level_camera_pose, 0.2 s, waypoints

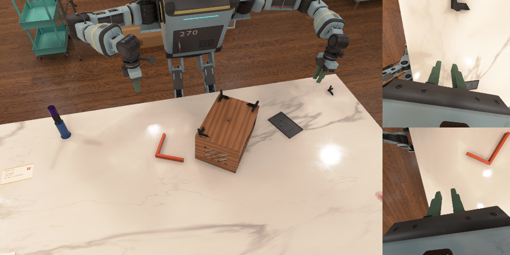R -246 842 951, 0 100 0, 35 0 -94, 23. L 647 972 1152, -19 97 -12, 20 -8 -98, 26. Base. Camera 1082, -1 76 65, 100 1 0
R438711488500600500535500406023 L662743538481597488520492402026 B500500500

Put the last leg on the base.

R439711487499600499535500406023 L674745541479597487532495406026
